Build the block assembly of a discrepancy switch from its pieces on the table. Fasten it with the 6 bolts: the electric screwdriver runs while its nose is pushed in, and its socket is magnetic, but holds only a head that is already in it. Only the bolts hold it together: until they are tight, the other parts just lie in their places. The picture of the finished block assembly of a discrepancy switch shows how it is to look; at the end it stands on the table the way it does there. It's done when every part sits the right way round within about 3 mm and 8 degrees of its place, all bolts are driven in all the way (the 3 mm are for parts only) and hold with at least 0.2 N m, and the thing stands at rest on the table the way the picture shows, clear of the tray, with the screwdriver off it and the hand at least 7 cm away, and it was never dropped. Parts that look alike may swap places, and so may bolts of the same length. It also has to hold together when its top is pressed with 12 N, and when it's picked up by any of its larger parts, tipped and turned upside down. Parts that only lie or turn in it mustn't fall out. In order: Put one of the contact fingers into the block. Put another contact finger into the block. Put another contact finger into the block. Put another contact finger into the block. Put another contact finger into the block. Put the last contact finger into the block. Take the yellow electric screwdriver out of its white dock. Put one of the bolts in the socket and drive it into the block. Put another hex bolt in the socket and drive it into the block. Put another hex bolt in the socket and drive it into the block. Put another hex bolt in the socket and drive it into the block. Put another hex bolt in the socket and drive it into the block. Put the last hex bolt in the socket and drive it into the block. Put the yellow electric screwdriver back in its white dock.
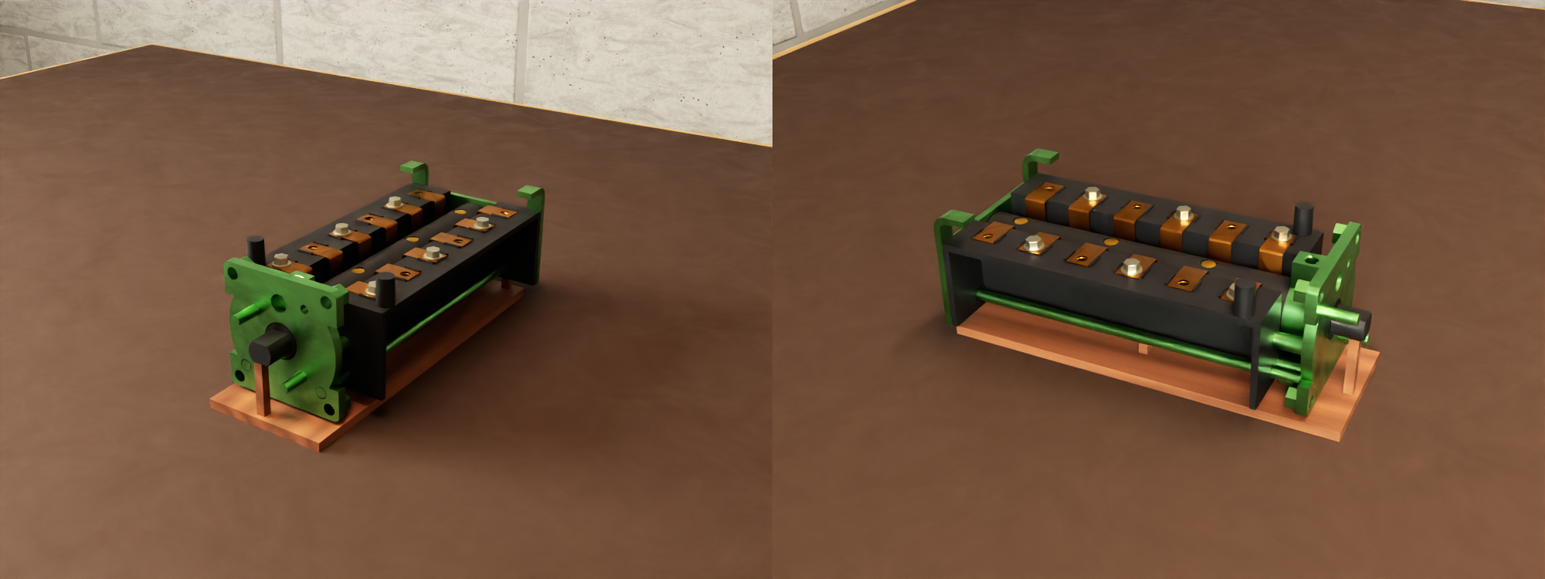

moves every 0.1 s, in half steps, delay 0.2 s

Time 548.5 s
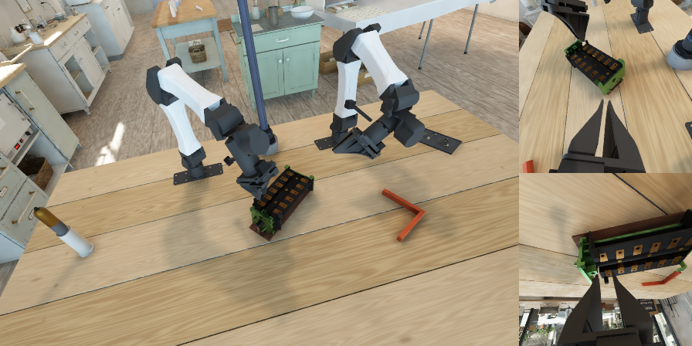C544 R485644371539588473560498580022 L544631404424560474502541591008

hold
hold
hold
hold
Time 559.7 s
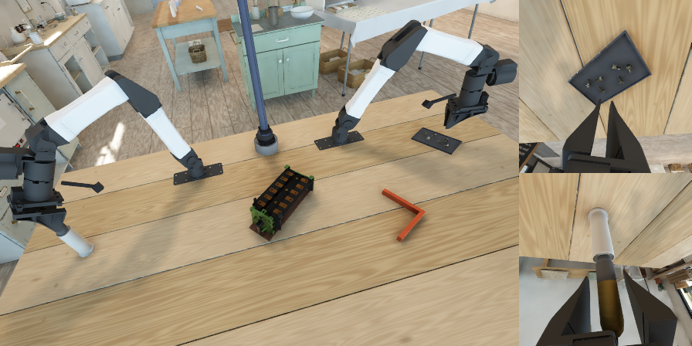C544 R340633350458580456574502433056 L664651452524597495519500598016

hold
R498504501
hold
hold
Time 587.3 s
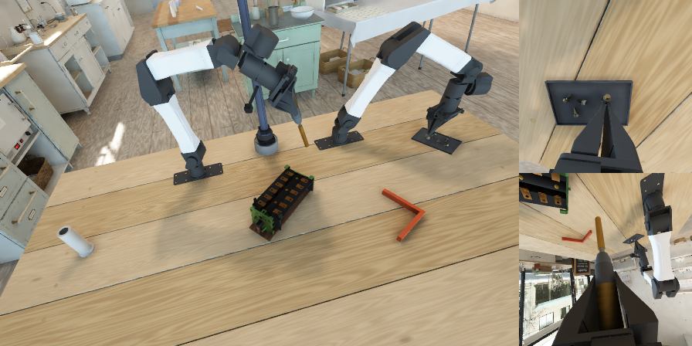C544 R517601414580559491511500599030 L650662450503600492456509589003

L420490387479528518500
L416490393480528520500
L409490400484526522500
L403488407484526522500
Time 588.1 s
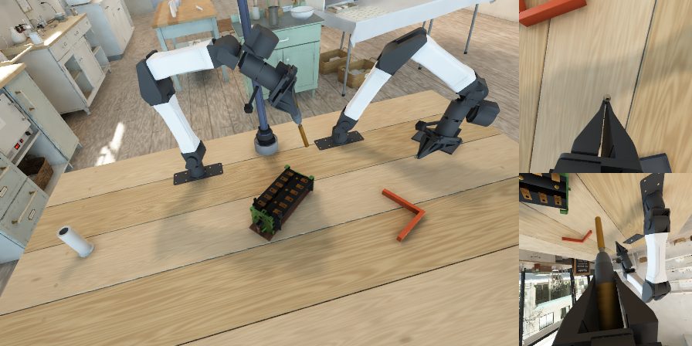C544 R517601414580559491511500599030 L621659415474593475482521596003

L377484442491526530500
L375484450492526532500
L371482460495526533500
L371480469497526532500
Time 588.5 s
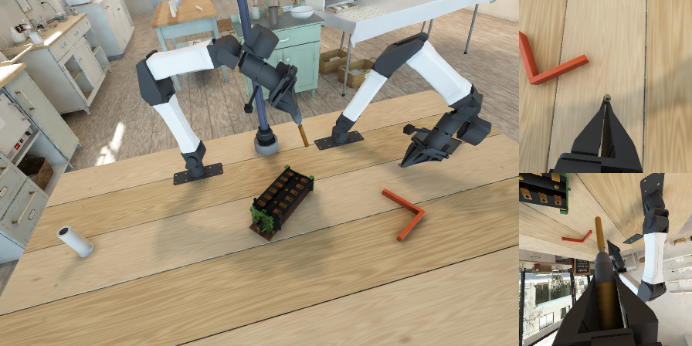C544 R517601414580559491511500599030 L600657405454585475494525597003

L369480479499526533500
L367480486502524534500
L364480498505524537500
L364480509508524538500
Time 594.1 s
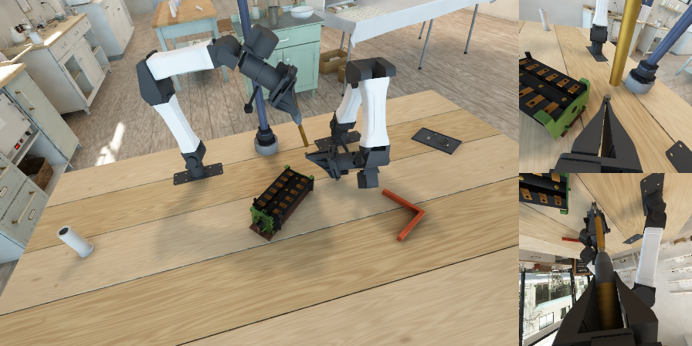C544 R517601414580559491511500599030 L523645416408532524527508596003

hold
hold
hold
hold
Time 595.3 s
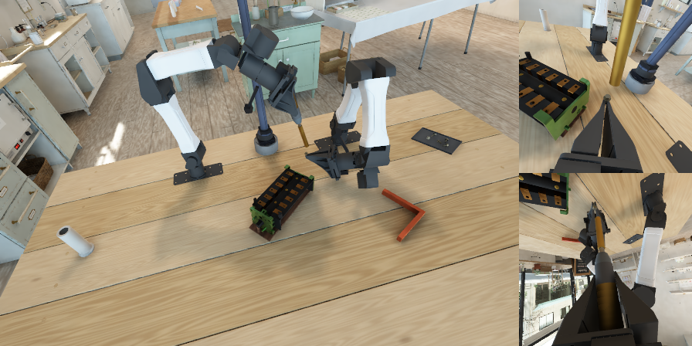C544 R517601414580559491511500599030 L523645416408532524527508596003

hold
hold
L499494503
R514466496498500486500 L501488502
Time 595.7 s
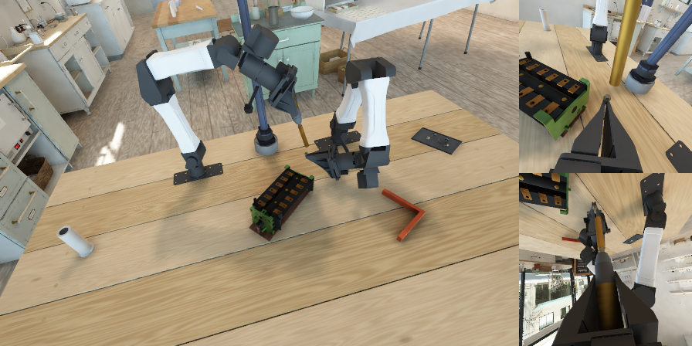C544 R517601414580559491511500599030 L523645416408532524527508596003

L505480502499500498500
L507474501
L509470500
L509474500499500498500
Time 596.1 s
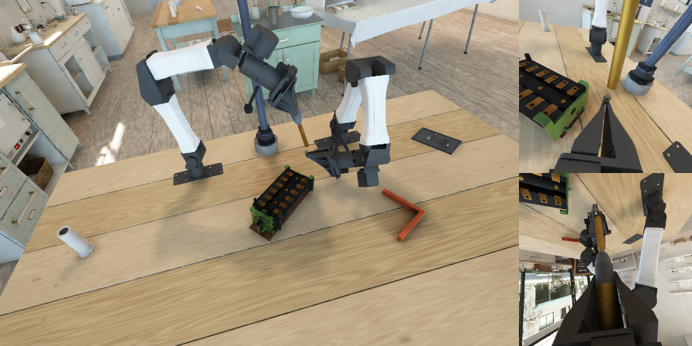C544 R517601414580559491511500599030 L524642417409533524527507596003

L506480499
L504486498
L502490499497498499500
L500492500496498500500
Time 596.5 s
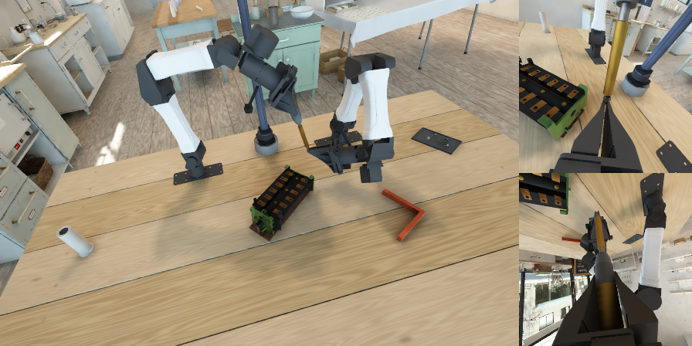C544 R517601414580559491511500599030 L525638417409533524527507596003

L500492500
L500490500496500500500
R512464497 L500488500496500502500
R514462496497500484500 L501484497494498502500
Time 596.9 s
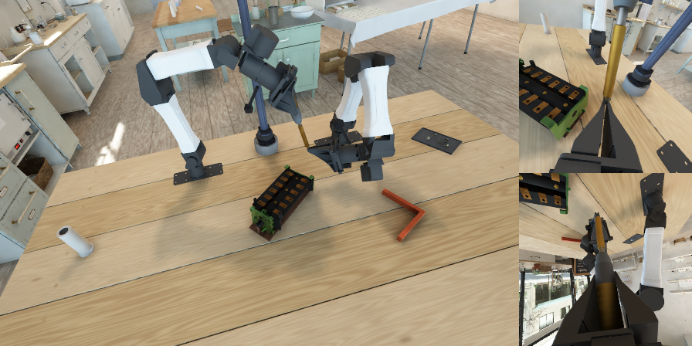C544 R517601414580559491511500599030 L525638417409535523528509596003

R515462495 L500482500494498502500
R517462495497500484500 L498482501
R517464495
hold
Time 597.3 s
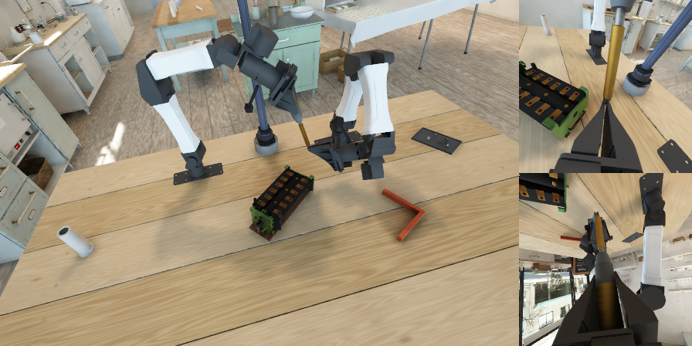C544 R517600414581558491511500599030 L525636417409535522528512595003

hold
hold
hold
hold
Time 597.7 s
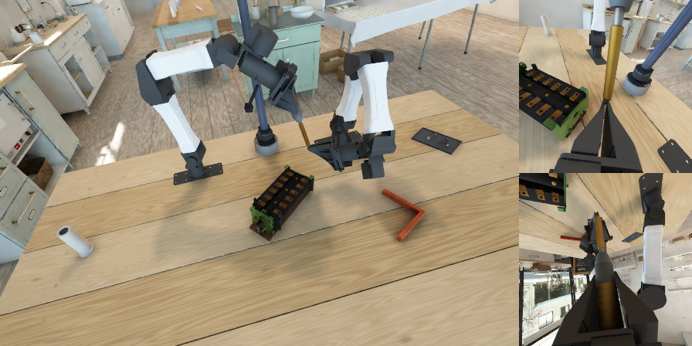C544 R517600414581558491511500599030 L525636417409535522527513595003

hold
hold
hold
hold
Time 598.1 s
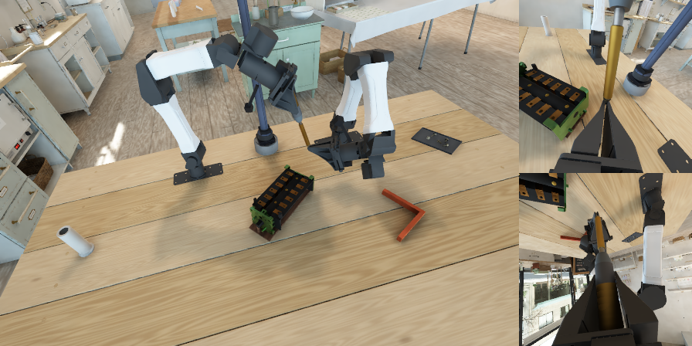C544 R517600414581558491511500599030 L525636417409535522527513595003

hold
hold
hold
hold
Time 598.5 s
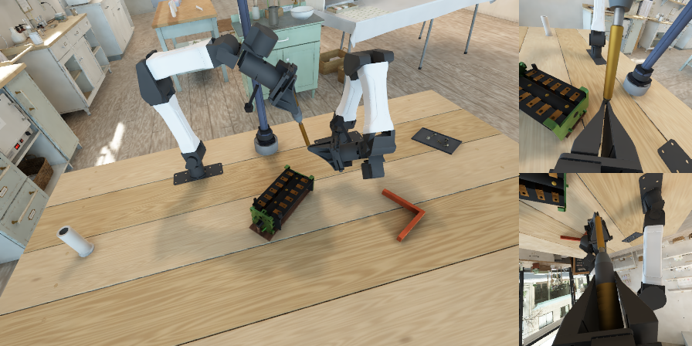C544 R517600414581558491511500599030 L525636417409535522527513595003

hold
hold
hold
hold
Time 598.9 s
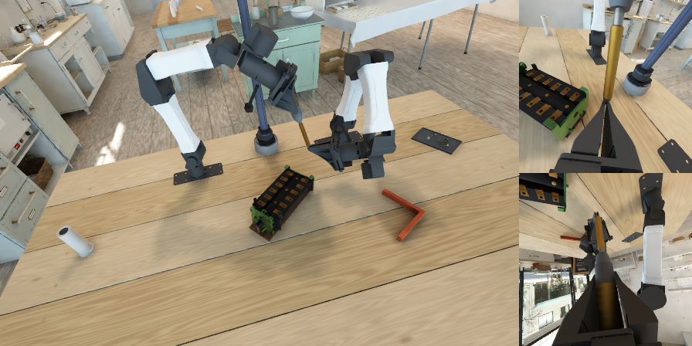C544 R517600414581558491511500599030 L525636417409535522527513595003

hold
hold
hold
hold
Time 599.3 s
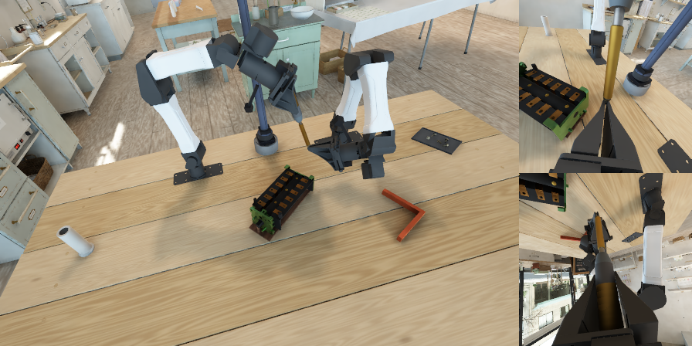C544 R517600414581558491511500599030 L525636417409535522527513595003

hold
hold
hold
hold
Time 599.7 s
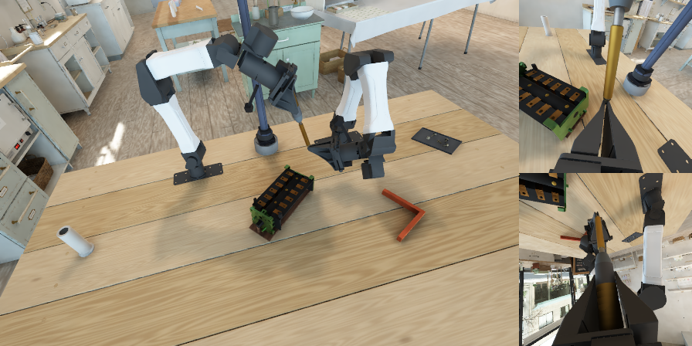C544 R517600414581558491511500599030 L525636417409535522527513595003

hold
hold
hold
hold
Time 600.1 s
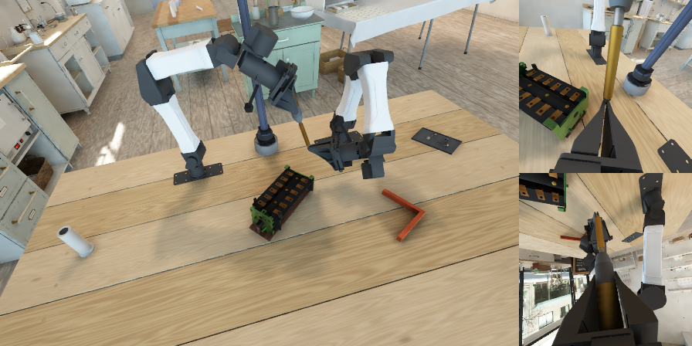C544 R517600414581558491511500599030 L525636417409535522527513595003

hold
hold
hold
hold
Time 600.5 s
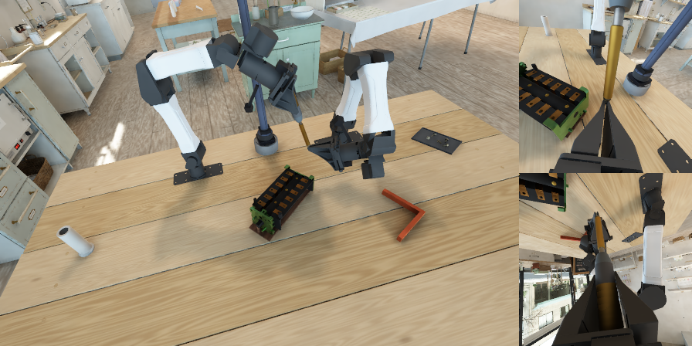C544 R517600414581558491511500599030 L525636417409535522527513595003

hold
hold
hold
hold
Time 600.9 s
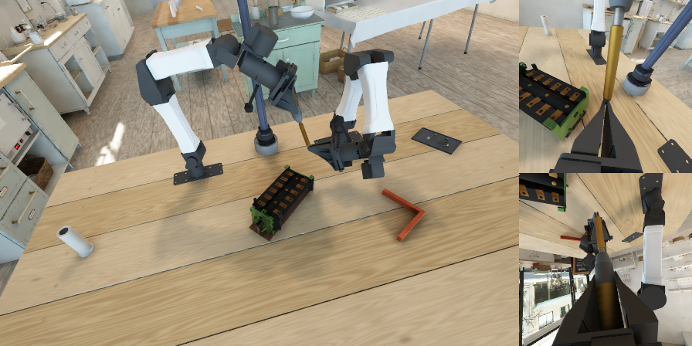C544 R517600414581558491511500599030 L525636417409535522527513595003

hold
hold
hold
hold
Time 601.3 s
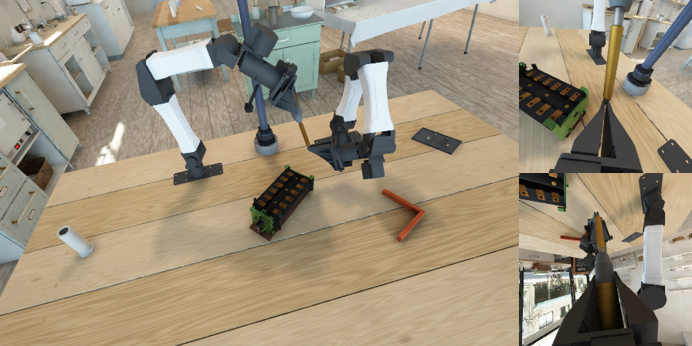C544 R517600414581558491511500599030 L525636417409535522527513595003

hold
hold
hold
hold
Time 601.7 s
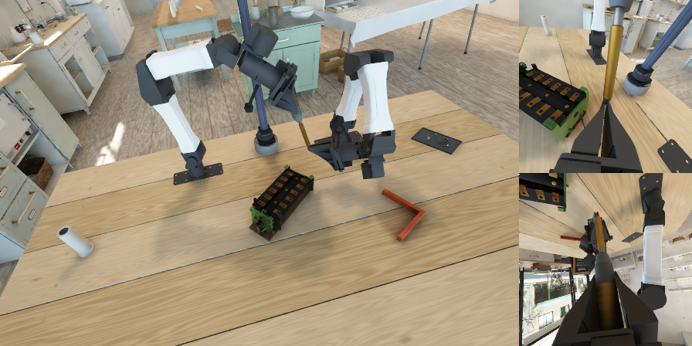C544 R517600414581558491511500599030 L525636417409535522527513595003

R517468495
R522474495499500492500 L497488499503498503500
R526478495499500498500 L496486500504496505500
R530480494500500504500 L497484497505496507500
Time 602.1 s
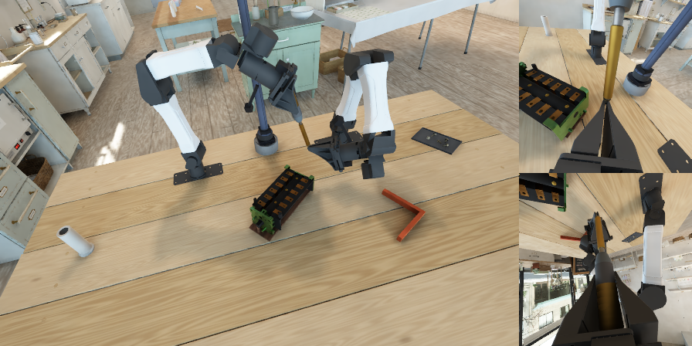C544 R517600414581558492511499599030 L525636417409535522528512595003

R532484493500500509500 L497482497
R534488492501500513500
R533494490502500514500 L497482497507494506500
R530498494500500515500 L497480497
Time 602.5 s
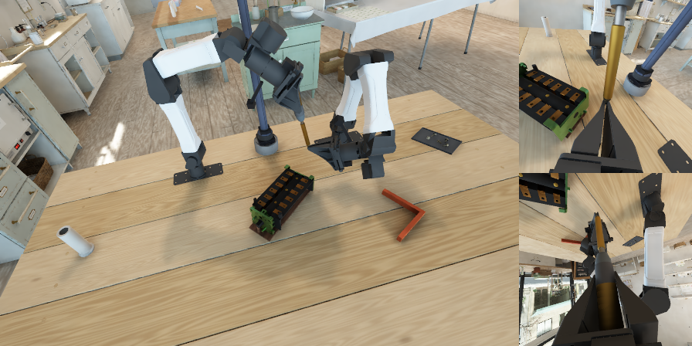C544 R520599414575565492511500599030 L525636417409535522527513595003

R525504493500500515500 L495478498508494508500
R517512493501500517500 L494472496508494509500
R507524497501500517500 L493466494510492513500
R498532496501500517500 L494462492511490515500
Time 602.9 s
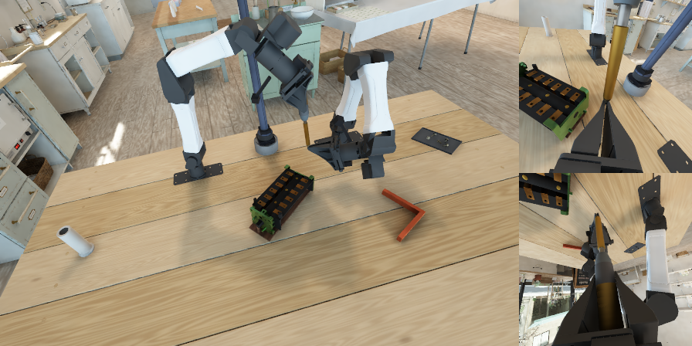C544 R523599413568573493510499599030 L525636417409534521527512596003

R489542494501502522500 L493454490513488516500
R478558494500500530500 L490442487515484520500
R471568493502502534500 L489436485516482521500
R472566495 L491440484
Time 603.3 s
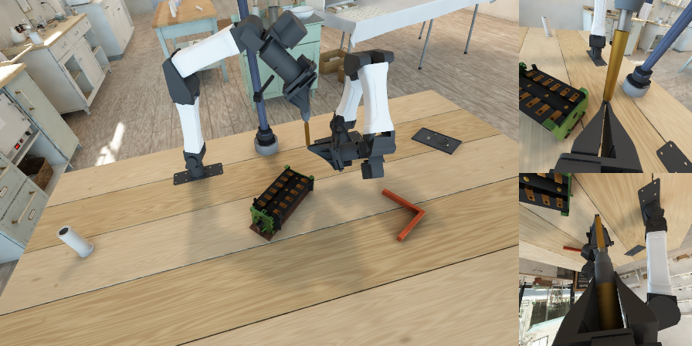C544 R524599413566574493510500599030 L525635417408533522527511596003

R479552496502502525500 L492448486512486517500
R496526495502500514500 L494468492505492511500
R509502496501500506500 L498484494500496504500
R514488498501500502500 L498494496497498503500
